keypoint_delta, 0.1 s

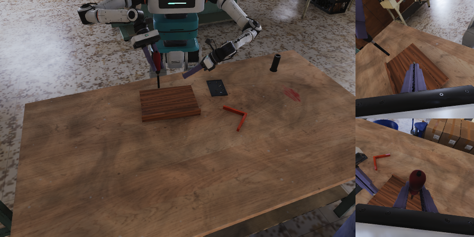R -91 670 1021, 40 72 -57, -82 0 -57, 29. L 44 781 1112, -79 62 2, 25 29 92, 3. Base. Camera 1693, 0 70 71, 100 0 0

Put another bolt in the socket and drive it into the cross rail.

R500500500477499485523499517 L486512492482477494486476484 B500500500
